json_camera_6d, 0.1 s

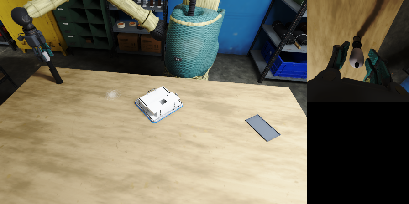R -657 -279 1012, 3 66 75, 14 -75 65, 56. Base. Camera 750, -1 -68 -73
{"arm": {"position": [-0.657, -0.279, 1.012], "rotation": [-0.989, -0.087, 0.118, 0.143, -0.745, 0.651], "gripper": 0.056}, "base": [0.000, 0.000, 0.000]}

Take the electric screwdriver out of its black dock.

{"arm": {"position": [-0.656, -0.303, 0.984], "rotation": [-0.989, -0.091, 0.113, 0.143, -0.739, 0.659], "gripper": 0.056}, "base": [0.000, 0.000, 0.000]}
